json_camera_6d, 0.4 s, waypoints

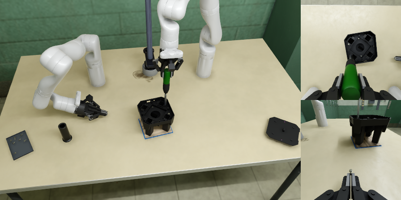R -251 67 1404, 88 24 41, 11 73 -68, 2. L 75 -123 1197, -1 68 73, -99 8 -8, 31. Camera 1121, -1 -68 -73
{"right": {"position": [-0.251, 0.067, 1.404], "rotation": [0.460, -0.644, -0.612, 0.114, 0.726, -0.678], "gripper": 0.002}, "left": {"position": [0.075, -0.123, 1.197], "rotation": [0.113, 0.730, -0.674, -0.994, 0.078, -0.082], "gripper": 0.031}}

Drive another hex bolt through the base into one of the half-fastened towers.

{"right": {"position": [-0.251, 0.067, 1.404], "rotation": [0.460, -0.644, -0.612, 0.114, 0.726, -0.678], "gripper": 0.000}, "left": {"position": [0.075, -0.119, 1.202], "rotation": [0.112, 0.730, -0.674, -0.994, 0.077, -0.082], "gripper": 0.021}}
